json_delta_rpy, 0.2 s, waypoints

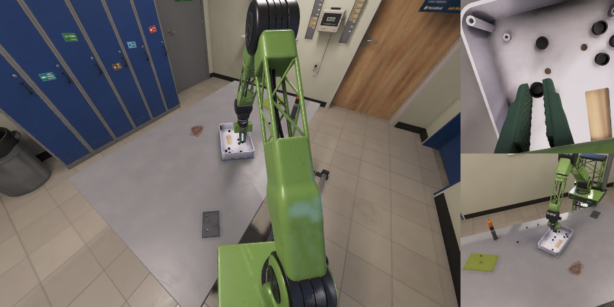R 782 56 50, -20 -2 -98, -7 100 0, 15. Base. Head -4 46. Camera 20 189 745, 69 -5 -72, -7 -100 0

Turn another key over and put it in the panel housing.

{"arm": {"position": {"x": -8.0, "y": 14.5, "z": -23.3}, "rotation": {"roll": 0.1, "pitch": 1.5, "yaw": 1.5}, "grip": 0.07}}
